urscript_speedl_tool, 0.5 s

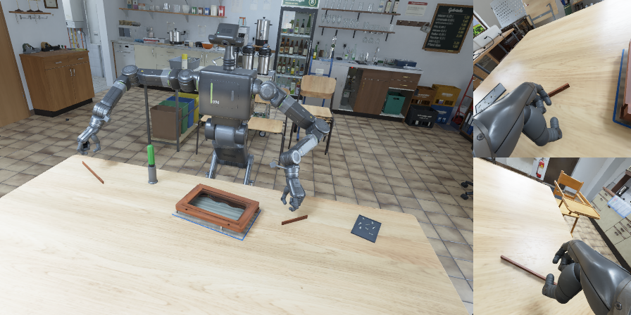R -676 674 1262, 14 98 -13, -71 1 -71, 13, tips 18 27 106, 17 67 108, 6 44 74, -10 40 66, -22 39 59. L 279 751 1019, -18 98 -8, -42 0 91, 15, tips 17 -26 106, 17 -69 108, 6 -44 74, -10 -40 66, -21 -39 59. Base. Camera 779, 3 45 89, 100 -7 0

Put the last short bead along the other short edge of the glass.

speedl(in_tool([0.000, 0.000, 0.000, 0.00, 0.00, 0.00]), a=5) # right
rq_move(220) # right
set_thumb([0.000, 0.000, 0.000]) # right
set_index([0.000, 0.000, 0.000]) # right
set_middle([0.000, 0.000, 0.000]) # right
set_ring([0.000, 0.000, 0.000]) # right
set_little([0.000, 0.000, 0.000]) # right
speedl(in_tool([-0.006, -0.009, 0.022, 0.01, -0.02, 0.02]), a=5) # left
rq_move(214) # left
set_thumb([0.000, 0.000, 0.000]) # left
set_index([0.000, 0.000, 0.000]) # left
set_middle([0.000, 0.000, 0.000]) # left
set_ring([0.000, 0.000, 0.000]) # left
set_little([0.000, 0.000, 0.000]) # left
set_base([0.000, 0.000, 0.000])
